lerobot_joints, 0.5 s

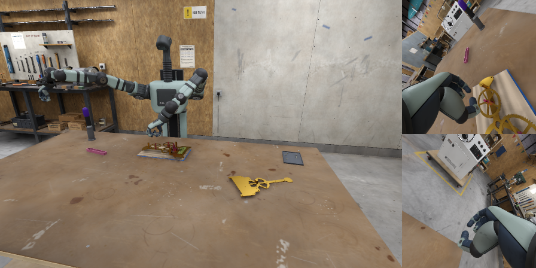R joints 125 34 -32 27 61 -62 5, 402 -707 253, 0 1 -100, -35 -94 -1, 5, tips 15 27 90, 15 53 92, 6 37 62, -9 34 55. L joints 123 12 32 83 -4 -33 -68, 556 14 90, 0 -4 -100, -24 97 -4, 6, tips 15 -27 90, 15 -53 92, 6 -37 62, -9 -34 55. Torso joints 598. Base. Camera 1681 362 526, -94 -7 -34, -7 100 0
{"right_j1.pos": 125.2, "right_j2.pos": 34.2, "right_j3.pos": -32.3, "right_j4.pos": 27.2, "right_j5.pos": 60.8, "right_j6.pos": -62.4, "right_j7.pos": 5.5, "right_grip.pos": 6, "right_thumb_x.pos": 15.2, "right_thumb_y.pos": 26.8, "right_thumb_z.pos": 90.0, "right_index_x.pos": 14.9, "right_index_y.pos": 52.6, "right_index_z.pos": 91.8, "right_middle_x.pos": 5.5, "right_middle_y.pos": 36.6, "right_middle_z.pos": 62.1, "right_ring_x.pos": -8.5, "right_ring_y.pos": 33.9, "right_ring_z.pos": 55.4, "left_j1.pos": 123.4, "left_j2.pos": 12.4, "left_j3.pos": 32.5, "left_j4.pos": 82.7, "left_j5.pos": -4.4, "left_j6.pos": -32.7, "left_j7.pos": -67.5, "left_grip.pos": 7, "left_thumb_x.pos": 14.7, "left_thumb_y.pos": -26.5, "left_thumb_z.pos": 90.3, "left_index_x.pos": 15.0, "left_index_y.pos": -52.8, "left_index_z.pos": 91.9, "left_middle_x.pos": 5.6, "left_middle_y.pos": -36.9, "left_middle_z.pos": 61.9, "left_ring_x.pos": -8.6, "left_ring_y.pos": -33.6, "left_ring_z.pos": 55.4, "t1.pos": 597.8, "forward.pos": 0.0, "left.pos": 0.0, "turn_left.pos": 0.0}

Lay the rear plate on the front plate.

{"right_j1.pos": 125.6, "right_j2.pos": 33.8, "right_j3.pos": -32.0, "right_j4.pos": 27.6, "right_j5.pos": 61.6, "right_j6.pos": -61.9, "right_j7.pos": 5.0, "right_grip.pos": 6, "right_thumb_x.pos": 15.1, "right_thumb_y.pos": 26.9, "right_thumb_z.pos": 90.0, "right_index_x.pos": 15.0, "right_index_y.pos": 52.2, "right_index_z.pos": 91.1, "right_middle_x.pos": 5.5, "right_middle_y.pos": 36.9, "right_middle_z.pos": 61.7, "right_ring_x.pos": -8.5, "right_ring_y.pos": 33.9, "right_ring_z.pos": 55.5, "left_j1.pos": 123.4, "left_j2.pos": 12.8, "left_j3.pos": 32.4, "left_j4.pos": 82.7, "left_j5.pos": -4.6, "left_j6.pos": -32.8, "left_j7.pos": -67.7, "left_grip.pos": 7, "left_thumb_x.pos": 14.8, "left_thumb_y.pos": -26.6, "left_thumb_z.pos": 90.3, "left_index_x.pos": 15.0, "left_index_y.pos": -52.8, "left_index_z.pos": 91.9, "left_middle_x.pos": 5.6, "left_middle_y.pos": -36.9, "left_middle_z.pos": 62.1, "left_ring_x.pos": -8.6, "left_ring_y.pos": -33.6, "left_ring_z.pos": 55.5, "t1.pos": 597.8, "forward.pos": 1.8, "left.pos": 23.6, "turn_left.pos": 0.0}
